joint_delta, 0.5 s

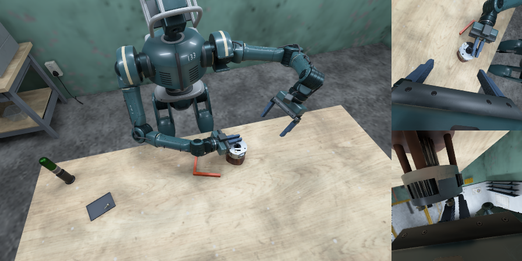R joints 36 4 -57 83 95 -48 117, 384 212 122, -15 97 -21, -99 -15 0, 10. L joints 74 74 -56 101 111 -89 -46, 443 321 269, 13 -48 -87, -97 -26 0, 104. Torso joints 353. Base. Camera 873 -53 907, -59 8 -80, 21 98 -5

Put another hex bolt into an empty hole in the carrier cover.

R499499500497500499498514 B500500500
